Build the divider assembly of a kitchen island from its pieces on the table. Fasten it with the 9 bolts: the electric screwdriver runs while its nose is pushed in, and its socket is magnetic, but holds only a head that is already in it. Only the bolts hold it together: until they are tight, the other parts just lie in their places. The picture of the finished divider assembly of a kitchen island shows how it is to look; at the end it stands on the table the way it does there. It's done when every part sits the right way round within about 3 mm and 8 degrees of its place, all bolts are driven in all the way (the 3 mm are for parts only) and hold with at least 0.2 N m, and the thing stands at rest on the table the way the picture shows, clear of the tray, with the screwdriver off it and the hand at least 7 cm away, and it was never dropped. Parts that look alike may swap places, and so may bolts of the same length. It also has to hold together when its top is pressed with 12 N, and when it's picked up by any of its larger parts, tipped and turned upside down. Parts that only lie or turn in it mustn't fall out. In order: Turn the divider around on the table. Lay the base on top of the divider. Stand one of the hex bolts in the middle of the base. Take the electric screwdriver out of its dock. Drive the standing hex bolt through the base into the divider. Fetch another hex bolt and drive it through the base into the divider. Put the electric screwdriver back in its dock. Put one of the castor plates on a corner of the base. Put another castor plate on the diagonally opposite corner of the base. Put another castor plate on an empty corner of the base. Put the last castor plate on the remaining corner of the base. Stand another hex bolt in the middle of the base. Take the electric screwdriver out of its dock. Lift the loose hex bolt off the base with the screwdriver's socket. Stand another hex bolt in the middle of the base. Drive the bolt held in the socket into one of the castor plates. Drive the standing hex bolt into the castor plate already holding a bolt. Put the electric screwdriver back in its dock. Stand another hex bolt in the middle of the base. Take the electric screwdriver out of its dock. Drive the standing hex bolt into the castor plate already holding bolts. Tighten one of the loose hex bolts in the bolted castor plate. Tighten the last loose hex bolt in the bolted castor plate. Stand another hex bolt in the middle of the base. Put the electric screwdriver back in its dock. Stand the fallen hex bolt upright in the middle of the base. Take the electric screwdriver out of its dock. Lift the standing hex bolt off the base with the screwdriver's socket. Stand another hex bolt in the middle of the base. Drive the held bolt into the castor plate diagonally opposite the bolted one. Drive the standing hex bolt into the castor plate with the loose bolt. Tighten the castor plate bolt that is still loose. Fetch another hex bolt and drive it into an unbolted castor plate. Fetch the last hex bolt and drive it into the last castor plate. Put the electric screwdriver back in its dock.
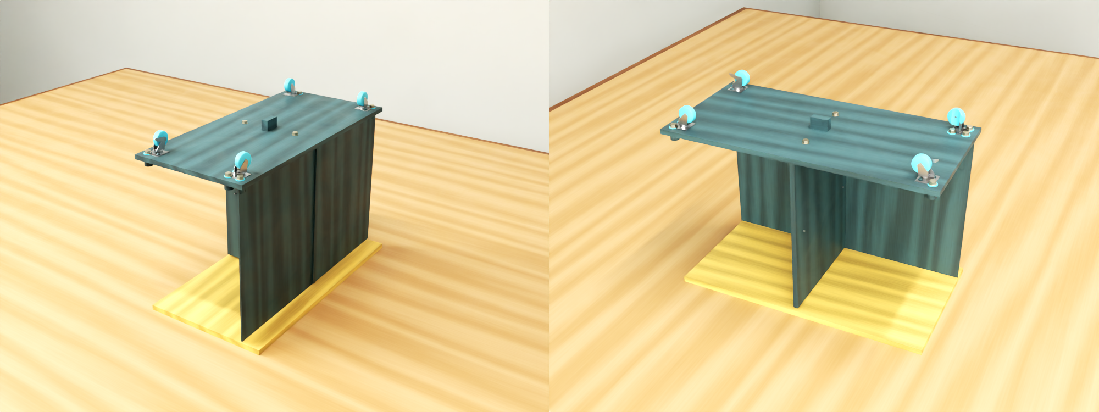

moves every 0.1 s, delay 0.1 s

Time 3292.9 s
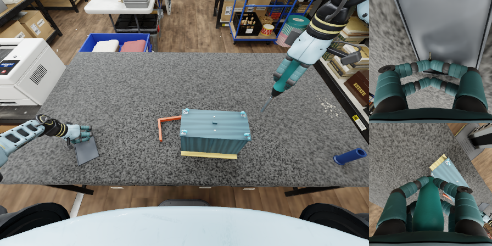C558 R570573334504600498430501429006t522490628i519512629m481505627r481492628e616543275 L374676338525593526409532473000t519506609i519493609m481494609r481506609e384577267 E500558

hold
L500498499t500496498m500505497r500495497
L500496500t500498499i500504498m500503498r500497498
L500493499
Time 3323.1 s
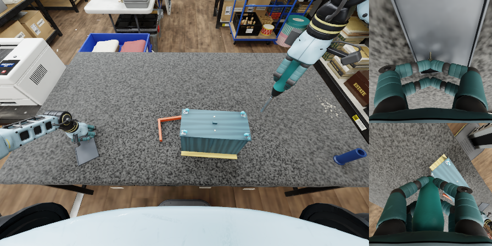C558 R570573334504600498430501429006t522490628i519512629m481505627r481492628e616543275 L372676338493599515406499465000t519506609i519493609m481494609r481506609e383571269 E500558

L500490501
L499487504
L497486509
L495486513
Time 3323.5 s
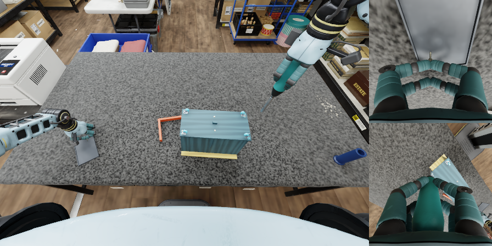C558 R570573334504600498430501429006t522490628i519512629m481505627r481492628e616543275 L372673339493599515406499465000t519506609i519493609m481494609r481506609e383570269 E500558

L495489513
hold
hold
L500498500500500500500
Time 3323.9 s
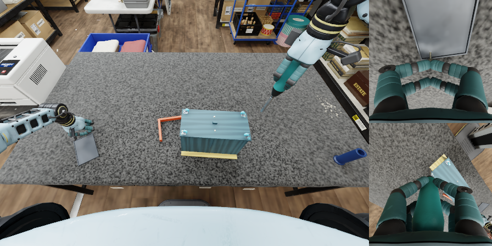C558 R570574334504600498430501429006t522490628i519512629m481505627r481492628e616543275 L371670342493599515406499465000t519506609i519493609m481494609r481506609e384570271 E500558

hold
hold
hold
hold
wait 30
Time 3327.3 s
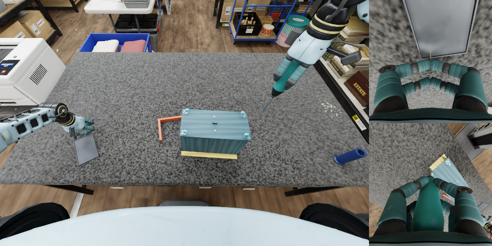C558 R570573334504600498430501429006t522490628i519512629m481505627r481492628e616543275 L371670343493599515406499465000t519506609i519494609m481494609r481506609e384570271 E500558

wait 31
L503497499
L510490498
L519482497
L530473496
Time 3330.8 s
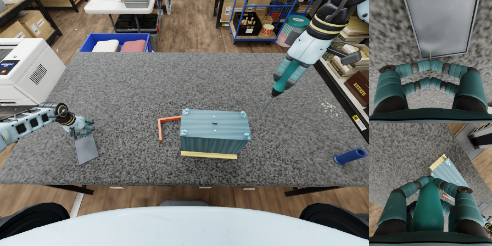C558 R570573334504600498430501429006t522490628i519512629m481505627r481492628e616543275 L371669343493599515406499465000t519506609i519494609m481494609r481506609e383569270 E500558

L539465495e489479492
L547458496
L551453496
L553453496
